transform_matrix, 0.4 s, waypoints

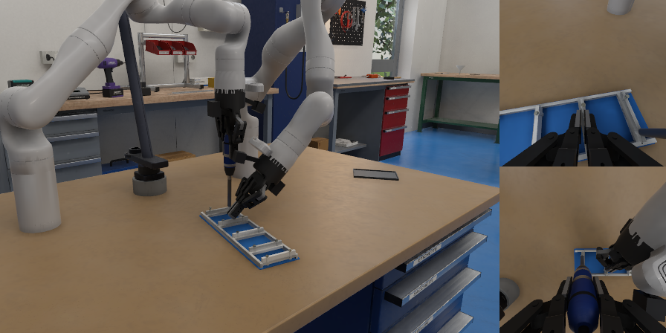R 304 65 178, 0 0 -100, 97 -24 0, 30. L 379 24 49, -27 -61 -74, -92 40 0, 4. Camera 1093 -584 408, -71 65 -26, 67 74 1
right matrix: 0.239 0.971 0.001 0.304 0.971 -0.239 0.000 0.065 0.000 0.001 -1.000 0.178; gripper: 0.030
left matrix: -0.297 -0.916 -0.268 0.379 -0.683 0.400 -0.612 0.024 0.668 0.002 -0.744 0.049; gripper: 0.004

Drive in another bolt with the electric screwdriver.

right matrix: 0.238 0.971 0.001 0.304 0.971 -0.238 0.002 0.065 0.002 0.001 -1.000 0.173; gripper: 0.000
left matrix: -0.297 -0.916 -0.268 0.379 -0.682 0.400 -0.612 0.024 0.668 0.002 -0.744 0.049; gripper: 0.007
